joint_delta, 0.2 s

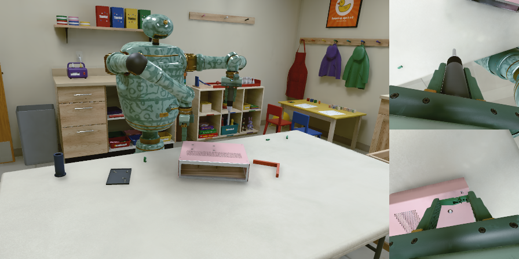R joints 105 14 -123 106 -110 68 -155, 397 -44 132, 0 1 -100, -73 68 0, 54. L joints 98 63 -84 123 133 -116 54, 397 272 292, 1 -1 -100, -71 -71 0, 33. Torso joints 345. Base. Camera 1472 -912 600, -72 63 -30, 65 76 4

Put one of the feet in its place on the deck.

R493498496494495495501491 L501500500500502499501467 B500500500
